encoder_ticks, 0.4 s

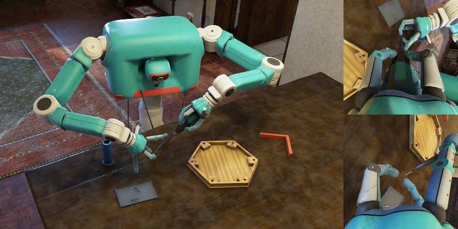R joints 46 49 -51 104 -87 56 -145, 432 -100 94, 0 71 -71, 98 15 15, 16, tips 0 -15 111, 94 0 111, 0 15 111, -95 0 110. L joints 70 49 -60 109 -82 54 -1, 431 26 222, 0 -70 -71, 36 -67 65, 26, tips 0 20 121, 19 0 122, 0 -20 122, -20 0 122. Torso joints 421. Base. Camera 1527 -386 1104, -77 25 -58, 28 96 4
2567,2608,1464,3232,1063,2688,396,16,0,-15,111,94,0,111,0,15,111,-95,0,110,2845,2605,1368,3288,1118,2666,2035,26,0,20,121,19,0,122,0,-20,122,-20,0,122,421,0,0,2048

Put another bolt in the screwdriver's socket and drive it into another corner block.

2547,2650,1485,3231,1100,2700,362,4,0,-8,107,92,0,111,0,5,105,-93,0,112,2869,2669,1418,3278,1215,2752,1959,11,0,-8,102,-21,-4,88,0,21,87,21,-4,88,421,0,0,2048
